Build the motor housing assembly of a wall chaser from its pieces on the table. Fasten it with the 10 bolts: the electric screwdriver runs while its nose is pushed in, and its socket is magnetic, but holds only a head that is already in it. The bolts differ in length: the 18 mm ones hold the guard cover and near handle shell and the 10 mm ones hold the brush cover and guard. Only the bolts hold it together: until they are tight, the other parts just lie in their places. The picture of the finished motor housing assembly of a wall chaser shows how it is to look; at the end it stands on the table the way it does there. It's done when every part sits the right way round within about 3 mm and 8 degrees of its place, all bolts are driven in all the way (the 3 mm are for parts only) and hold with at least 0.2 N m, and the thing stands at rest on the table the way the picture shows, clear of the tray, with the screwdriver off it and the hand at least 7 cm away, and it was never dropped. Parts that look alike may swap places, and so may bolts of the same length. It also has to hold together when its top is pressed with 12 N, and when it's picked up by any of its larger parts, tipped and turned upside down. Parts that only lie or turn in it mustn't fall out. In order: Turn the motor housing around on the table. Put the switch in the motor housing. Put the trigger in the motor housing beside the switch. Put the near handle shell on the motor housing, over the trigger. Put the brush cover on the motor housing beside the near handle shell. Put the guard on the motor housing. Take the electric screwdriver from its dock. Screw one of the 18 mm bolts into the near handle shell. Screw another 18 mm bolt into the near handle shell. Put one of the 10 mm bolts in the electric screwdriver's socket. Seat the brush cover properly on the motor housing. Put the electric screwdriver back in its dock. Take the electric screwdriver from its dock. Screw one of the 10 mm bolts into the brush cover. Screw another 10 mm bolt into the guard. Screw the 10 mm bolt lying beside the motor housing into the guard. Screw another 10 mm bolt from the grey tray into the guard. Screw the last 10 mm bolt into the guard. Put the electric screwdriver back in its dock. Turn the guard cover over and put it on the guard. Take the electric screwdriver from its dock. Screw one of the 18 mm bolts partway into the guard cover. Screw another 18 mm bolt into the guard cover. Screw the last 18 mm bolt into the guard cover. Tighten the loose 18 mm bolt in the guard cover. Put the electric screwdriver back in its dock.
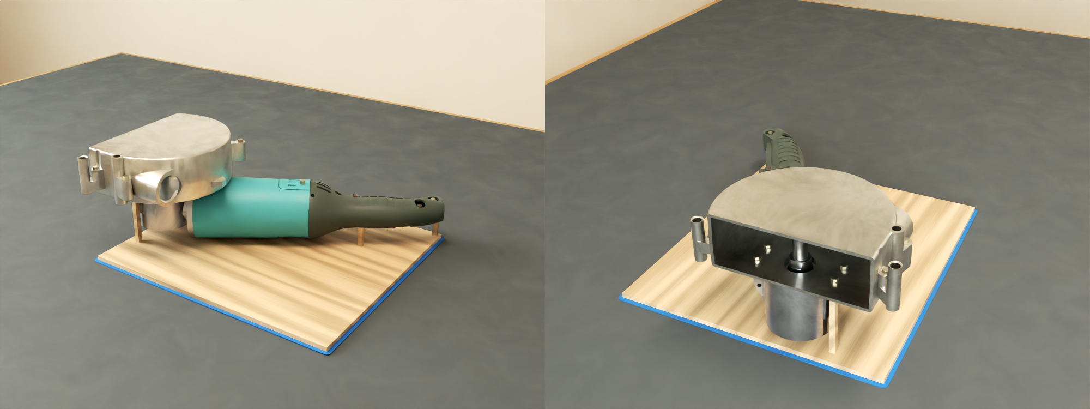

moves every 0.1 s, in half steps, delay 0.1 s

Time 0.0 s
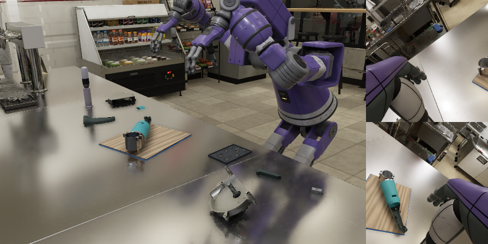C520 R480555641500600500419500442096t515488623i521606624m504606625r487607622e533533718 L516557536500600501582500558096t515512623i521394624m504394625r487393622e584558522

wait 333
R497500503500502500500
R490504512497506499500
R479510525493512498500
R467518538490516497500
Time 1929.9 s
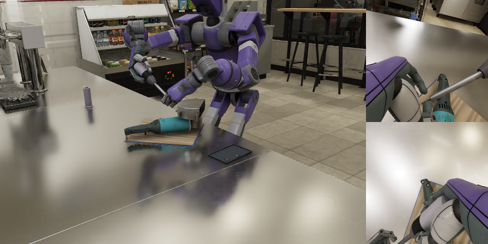C520 R459576603561555443436577505029t515523624i523567625m507567626r490543556e443559699 L485599582466568565574477563007t518468606i518437608m506456574r490460566e567586618

R494452519498488507500 L509488484
R514456520493472515500 L512484481498500501500
R535478521489456523500 L517482481497500499500
R546488520487448528500 L524478489492500495500
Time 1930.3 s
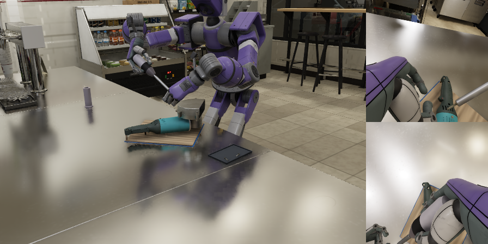C520 R460569608564558450430571493029t515523624i523567625m507567626r490543556e441556701 L487596578466569564574477563007t518468606i518437608m506456574r490460566e567583616

R547490519488448530500 L530474500485502493500
R550492520488446530500 L533478509480502492500
R550494520487448528500 L532480518479504490500
R551494522487446528500t502529491e495494508 L532482524477504489500
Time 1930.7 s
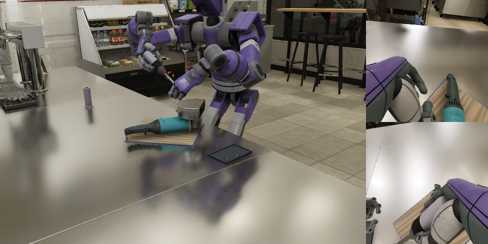C520 R471567613566569471426552457029t515523624i523567625m507567626r490543556e440556703 L494592578471577556574481565007t518468606i518437608m506456574r490460566e572582615

R550490520487446528500 L531482527477502489500
R548488521487448528500 L530482525479502490500
R548490521487448528500 L529482521479504489500
R549490523489448528500 L530484519479504489500
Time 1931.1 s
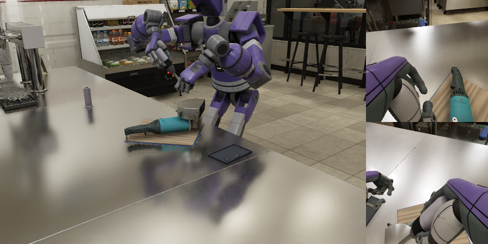C520 R483566619555583490444528422029t514522624i523566625m507567626r490543556e439555704 L502588584480589540574487566007t518468606i518437608m506456574r490460566e582583615

R551490524489448528500t504530491 L531484521478504491500
R552490526487446528500 L532484522477502489500
R550490526487446528500 L530484525479502489500
R550492526487448528500e502486495 L529484526479504489500
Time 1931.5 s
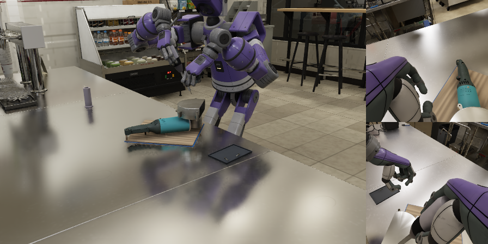C520 R493565625538593500475510404029t515522624i523566625m507567626r490543556e440553702 L509585588488596524574493567007t518468606i518437608m506456574r490460566e588581615

R550492526489448528500 L527482522479504490500
R552490526488448526500 L526484518482502492500
R553492523488448526500 L524488519482502492500
R551498522488452526500 L520490518484502491500
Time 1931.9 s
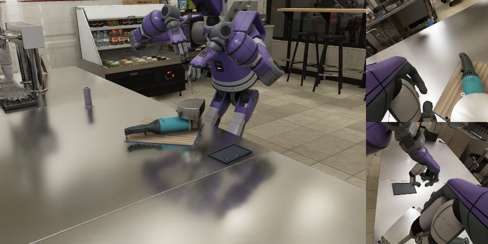C520 R502564630520598502509500400029t515522625i523566625m507567626r490543556e441551700 L514582591494599511575497566007t518468606i518437608m506456574r490460566e592580615

R543506518489458523500 L518490515486502492500
R526516512495474515500 L514490510490502495500
R510520505 L511492507492502496500
R503516501m499485493 L506496504
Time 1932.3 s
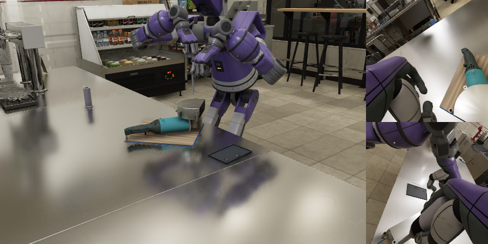C520 R510567633505600499534497406029t516522625i523566625m507566626r490543556e443550697 L518580594499600501576500565007t518468606i518437608m506456574r490460566e595578615

R500506500t502531490
R498502501500500500500 L501500502500500500500
Ri499485495
hold
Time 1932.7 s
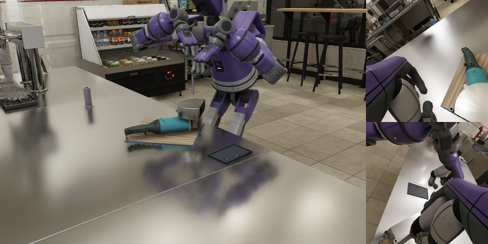C520 R509569633505600499534497406029t516522625i523566625m506566625r490543556e443552698 L518580594499600500576500565007t518468606i518437608m506456574r490460566e596578615

Ri498485495
hold
hold
L500500500
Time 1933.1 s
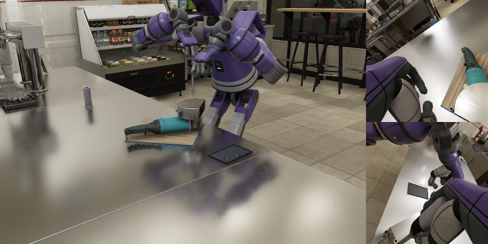C520 R509569633505600499534497406029t515522625i523566625m506566625r490543556e443552698 L518580594499600500576500565007t518468606i518437608m506456574r490460566e596578615

Rm500485494
hold
hold
hold
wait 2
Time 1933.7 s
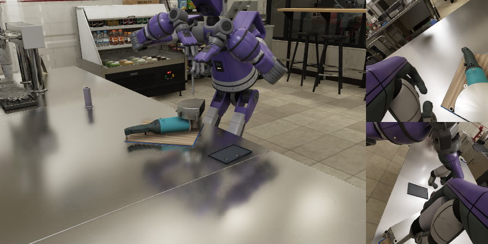C520 R509569633505600499534497406029t515522625i523566625m507566626r490543556e443552698 L518580594499600500576500565007t518468606i518437608m506456574r490460566e596578615

hold
hold
hold
hold
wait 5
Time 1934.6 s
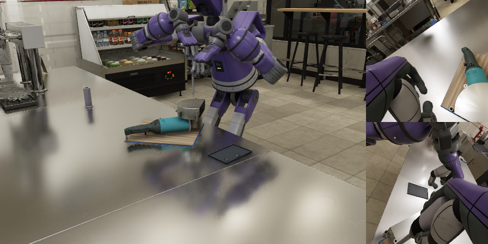C520 R509569633505600499534497406029t515522625i523566625m507566626r490543556e443552698 L518580594499600500576500565007t518468606i518437608m506456574r490460566e596578615

hold
hold
hold
hold
hold
Rt502531490
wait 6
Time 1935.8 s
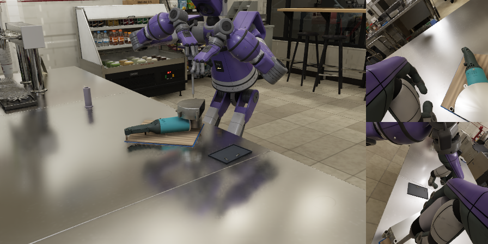C520 R509569633505600499534497406029t515522625i523566625m507566626r490543556e443552698 L518580594499600500576500565007t518468606i518437608m506456574r490460566e596578615

hold
hold
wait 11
R500498500
R500502500
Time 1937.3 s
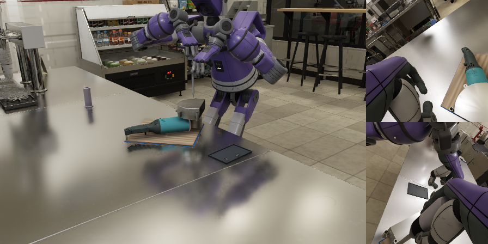C520 R509569633505600499534497406029t515522625i523566625m507566626r490543556e443552698 L518580594499600500576500565007t518468606i518437608m506456574r490460566e596578615

R499506503
R499510503
R498510501
R500510500
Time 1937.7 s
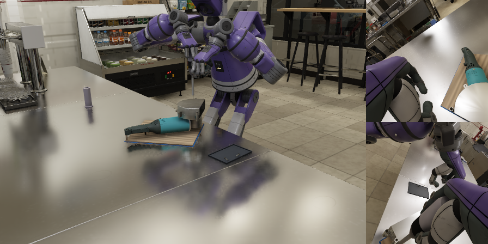C520 R509571634505600499534497406029t515522625i523566625m507566626r490543556e443553698 L518580594499600500576500565007t518468606i518437608m506456574r490460566e596578615

R500508500
R500508500
R498508501i498486495
R498506501
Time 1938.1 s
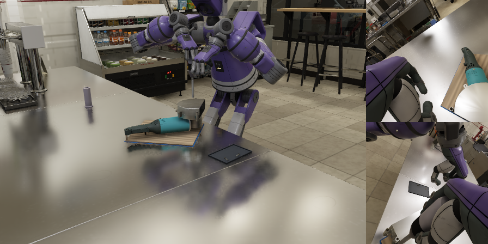C520 R509573634505600499534497406029t515522625i524566625m507566626r490543556e443554699 L518580594499600500576500565007t518468606i518437608m506456574r490460566e596578615

R500502500
hold
hold
hold
hold
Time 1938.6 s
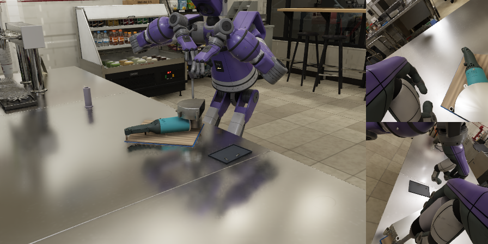C520 R509574634505600499534497406029t515522625i524566625m507566626r490543556e443555699 L518580594499600500576500565007t518468606i518437608m506456574r490460566e596578615

hold
Rt503531490
hold
hold
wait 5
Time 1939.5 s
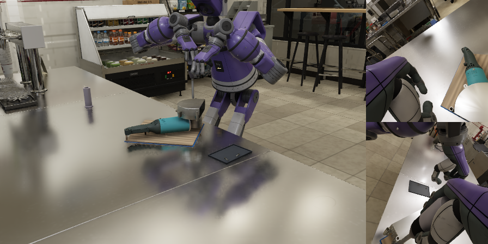C520 R509574634505600499534497406029t515522625i524566625m507566626r490543556e443555699 L518580594499600500576500565007t518468606i518437608m506456574r490460566e596578615

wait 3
R498500501
hold
R501500502
R503500501
hold
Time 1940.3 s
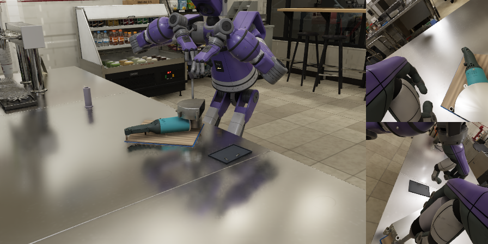C520 R509574634505600499534497406029t515522625i524566625m507566626r490543556e442556699 L518580594499600500576500565007t518468606i518437608m506456574r490460566e596578615

hold
R500500500
hold
R501500502
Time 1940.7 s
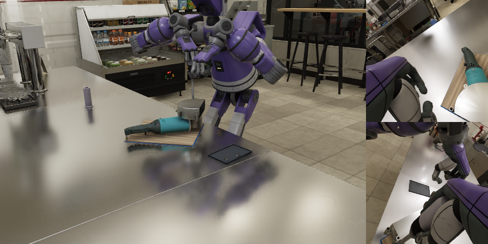C520 R509575634505600499534497406029t515522625i524566625m507566626r490543556e442556699 L518580594499600500576500565007t518468606i518437608m506456574r490460566e596578615

hold
Ri498486496
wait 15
Rt504531490
hold
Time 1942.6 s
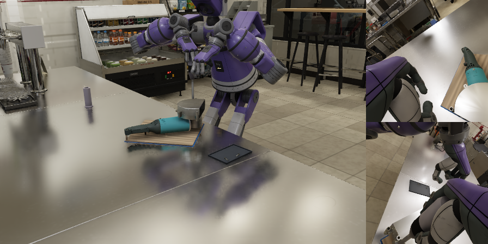C520 R509575634505600499534497406029t515522625i524566625m507566626r490543556e442556699 L518580594499600500576500565007t518468606i518437608m506456574r490460566e596578615

hold
Rt502531490
hold
hold
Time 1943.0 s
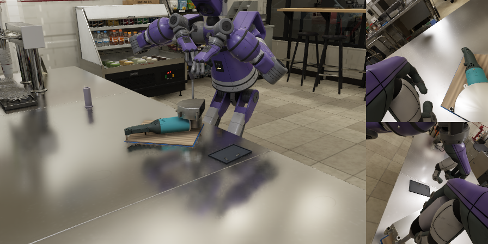C520 R509575634505600499534497406029t516522625i524566625m507566626r490543556e442556699 L518580594499600500576500565007t518468606i518437608m506456574r490460566e596578615

hold
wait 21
R498498501
R498502501
R500504500
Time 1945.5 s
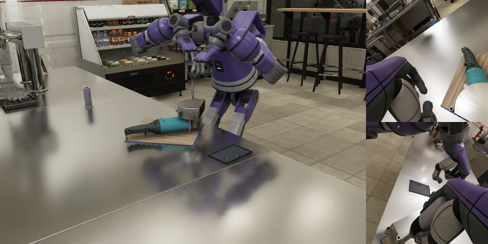C520 R509575634505600499534497406029t516522625i524566625m507566626r490543556e442556699 L518580594499600500576500565007t518468606i518437608m506456574r490460566e596578615

R500504500
R500502500
R500502500
R500502500
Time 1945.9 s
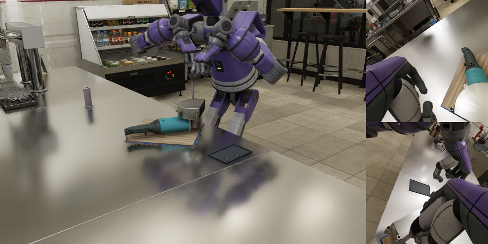C520 R509576634505600499534497406029t516522625i524566625m507566626r490543556e442557700 L518580594499600500576500565007t518468606i518437608m506456574r490460566e596578615

R500502500t501531489
hold
Rt502531490
R500498500
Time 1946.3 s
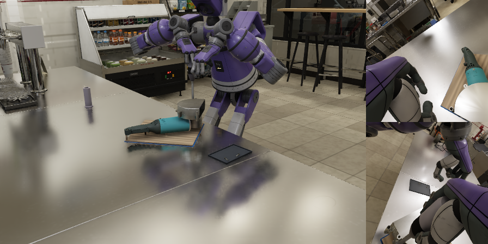C520 R509577634505600499534497406029t515522624i524566625m507567626r490543556e442557700 L518580594499600500576500565007t518468606i518437608m506456574r490460566e596578615

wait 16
Rt503531490
hold
hold
hold
hold
hold
hold
Rm498485494
hold
hold
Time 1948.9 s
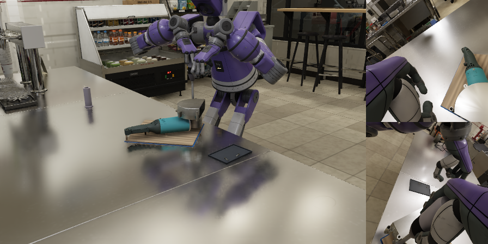C520 R509577634505600499534497406029t515522624i524566625m506566626r490543556e442557700 L518580594499600500576500565007t518468606i518437608m506456574r490460566e596578615

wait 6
Rt502531490
hold
hold
hold
Ri498485495
hold
hold
hold
hold
hold
Rm501486495
Rt501531490
